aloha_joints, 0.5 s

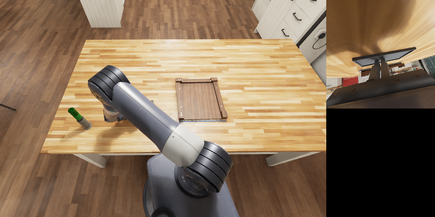R joints -41 78 75 -53 66 -27, 472 146 778, 24 -75 -61, 95 30 0, 6. Torso joints 571. Base. Camera 7 140 1580, 50 -11 -86, -22 -98 0
[-0.720, 1.367, 1.303, -0.917, 1.154, -0.470, 0.06, 0.571, 0.000, 0.000, 0.000]

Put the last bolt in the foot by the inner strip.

[-0.713, 1.342, 1.319, -0.909, 1.154, -0.463, 0.00, 0.571, 0.000, 0.000, 0.000]
